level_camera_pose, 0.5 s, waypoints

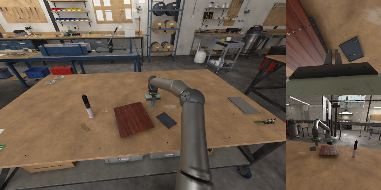R 81 602 647, 3 99 -17, 99 0 14, 8. Base. Camera 1458, 0 60 80, 100 0 0
R520650412503599483599500514008 B500500500

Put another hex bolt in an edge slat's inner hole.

R540653412508599510583499444009
